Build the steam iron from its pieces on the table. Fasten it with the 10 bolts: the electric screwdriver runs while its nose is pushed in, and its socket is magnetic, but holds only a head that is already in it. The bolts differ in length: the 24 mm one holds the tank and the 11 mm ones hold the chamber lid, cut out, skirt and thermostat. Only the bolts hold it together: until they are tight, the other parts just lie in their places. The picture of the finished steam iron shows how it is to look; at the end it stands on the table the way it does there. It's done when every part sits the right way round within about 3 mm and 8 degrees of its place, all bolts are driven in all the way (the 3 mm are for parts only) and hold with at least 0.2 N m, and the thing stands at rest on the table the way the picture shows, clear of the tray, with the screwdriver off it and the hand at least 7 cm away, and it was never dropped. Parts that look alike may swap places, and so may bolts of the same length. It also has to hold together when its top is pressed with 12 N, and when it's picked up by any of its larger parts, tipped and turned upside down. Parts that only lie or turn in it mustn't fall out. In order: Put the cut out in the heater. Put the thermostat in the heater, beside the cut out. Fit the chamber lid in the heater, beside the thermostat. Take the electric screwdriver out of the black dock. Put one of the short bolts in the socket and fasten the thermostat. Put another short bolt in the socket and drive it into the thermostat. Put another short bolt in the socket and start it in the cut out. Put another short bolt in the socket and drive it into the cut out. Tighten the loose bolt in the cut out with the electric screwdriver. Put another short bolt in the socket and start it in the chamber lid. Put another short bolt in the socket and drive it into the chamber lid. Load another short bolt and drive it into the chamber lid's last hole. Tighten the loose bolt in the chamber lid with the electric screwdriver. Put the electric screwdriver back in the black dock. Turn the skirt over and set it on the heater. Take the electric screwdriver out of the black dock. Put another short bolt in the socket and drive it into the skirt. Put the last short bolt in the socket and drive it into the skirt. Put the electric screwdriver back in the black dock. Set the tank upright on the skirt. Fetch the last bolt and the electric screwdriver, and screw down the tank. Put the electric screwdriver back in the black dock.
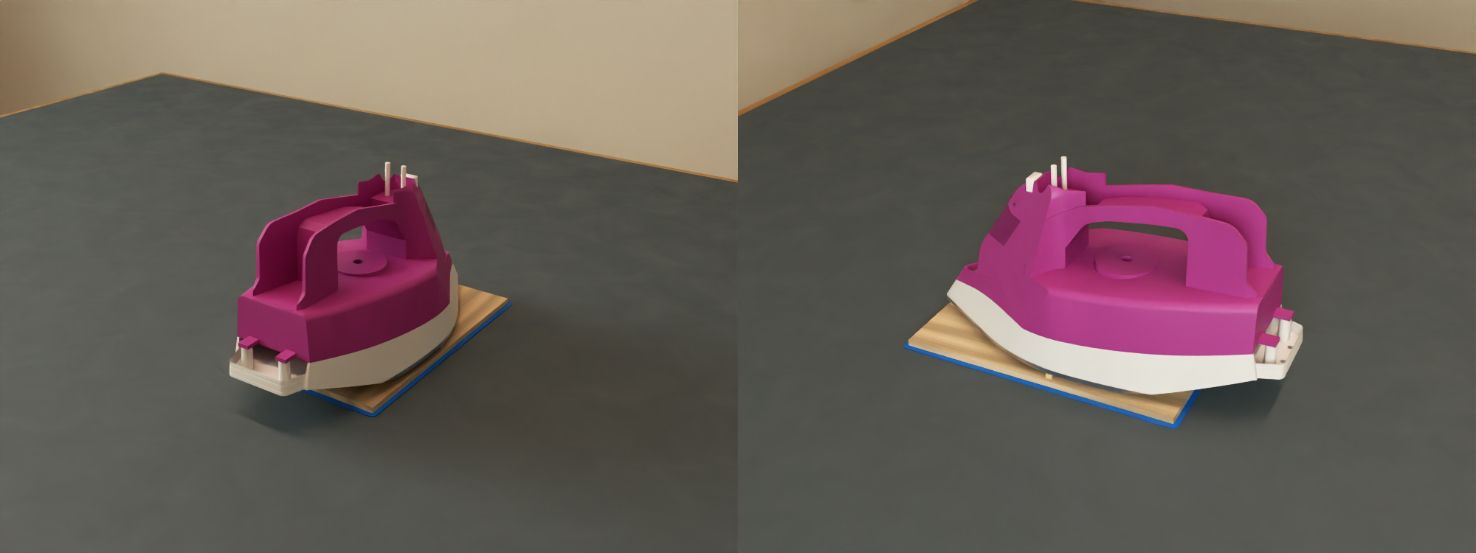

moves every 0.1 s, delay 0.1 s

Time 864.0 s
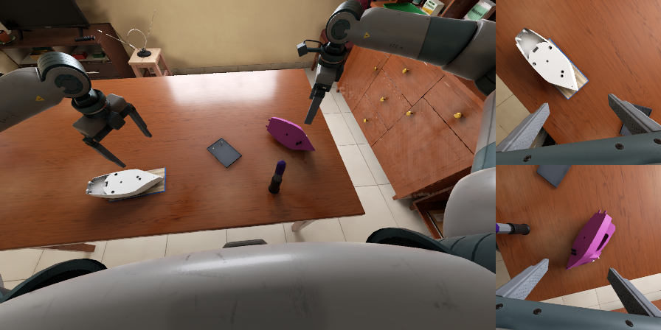C560 R560616374500600500530500595123e629545324 L407623336501600500539500592122e346562277

hold
hold
hold
hold
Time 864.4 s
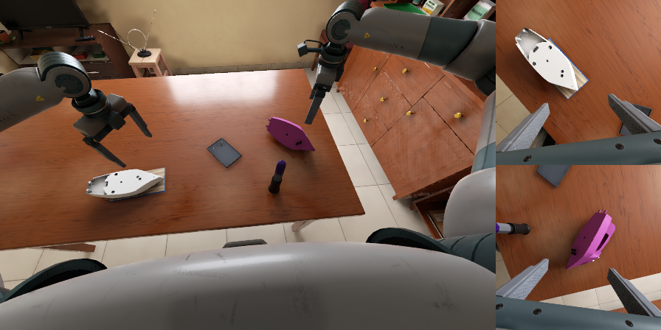C560 R560616374500600500531500595123e629545324 L407623336500600500539500592122e346562277

hold
R500499499
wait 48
L503498499
L514496498
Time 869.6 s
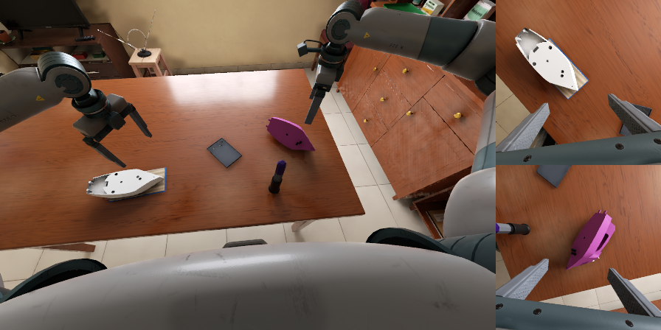C560 R560616375500600500531500595123e629546324 L407623336501600500539500592122e346562277

L528494496
L545491494
L557490493500499500460
L564488492500499500460
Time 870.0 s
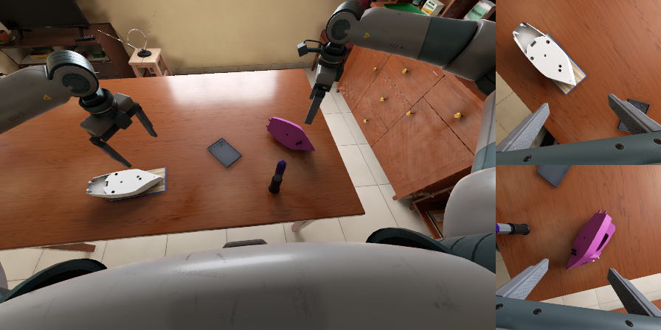C560 R560616375500600500531500595123e629546324 L415622335501600500539500592122e349563282

L567487491500499500460
L568487491500499500471
L569488491e545497552
L569489491500499500500e547485552
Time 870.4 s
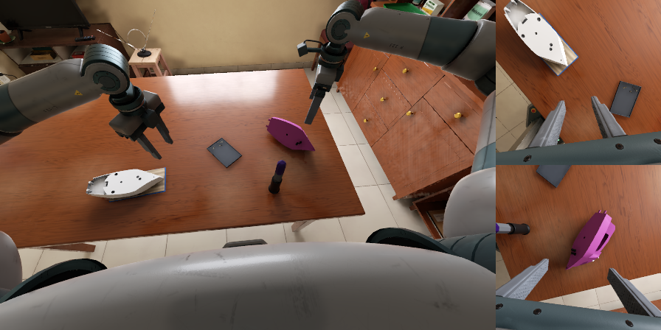C560 R560616374500600500531500595123e629546324 L436618332500600500538500593052e360565298

L569489491500498499500
L569489490
L569488490500498499500e558482545
L569489490e561476542
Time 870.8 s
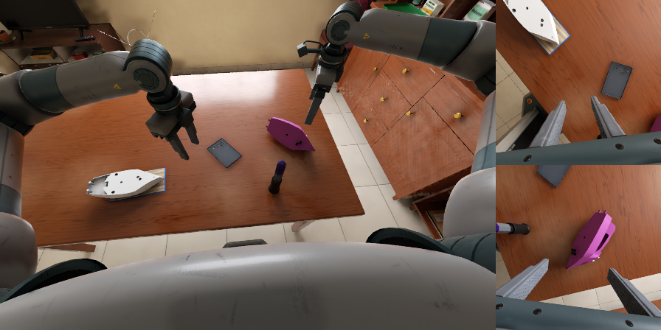C560 R560616374500600500531500595123e629546324 L459615330500600500536500593052e377561315

L569490490500498500500
L569490490
L569492490500498499500
L568493491
